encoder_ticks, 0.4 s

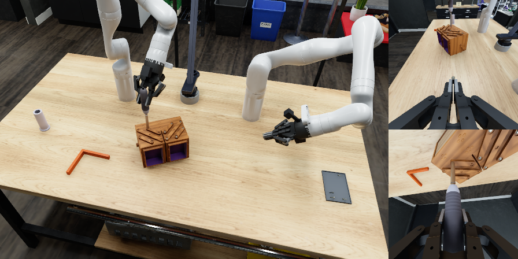R joints 34 11 -35 114 55 64 69, 396 -84 297, 64 -15 -75, 23 97 0, 29. L joints -80 57 -59 99 -6 75 118, 387 405 204, -1 -86 -51, -100 1 -1, 2. Camera 1250 296 1046, -69 -15 -70, -22 98 1
2436,2174,1644,3346,2673,2774,2832,29,1143,2699,1379,3174,1981,2896,3391,2

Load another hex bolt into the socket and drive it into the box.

2438,2180,1646,3358,2681,2763,2814,0,1194,2822,1354,3280,1889,2762,3412,1
